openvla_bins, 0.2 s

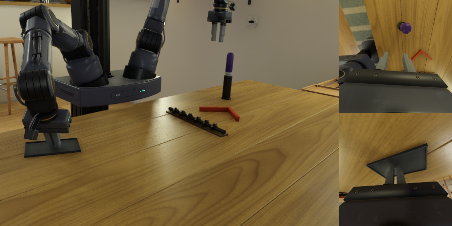R -327 86 929, -6 68 73, -100 -3 -5, 6. L 219 -338 1488, -6 95 30, 58 28 -76, 38. Base. Camera 397, 5 -95 -30

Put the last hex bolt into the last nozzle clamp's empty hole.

131 119 128 128 128 128 1 128 128 128 128 128 128 89 128 128 128
